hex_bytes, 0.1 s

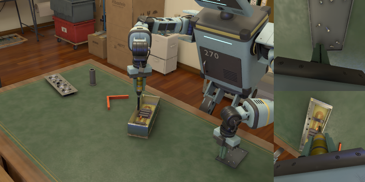R 25 700 1299, 1 100 -2, -95 0 -30, 32. L 405 894 1040, 0 100 0, 57 0 -82, 2. Base. Camera 918, 1 48 88, 100 -2 0

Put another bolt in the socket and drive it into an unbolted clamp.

8667367BE800800800FF28027A37BE8727E277CFFF800800800
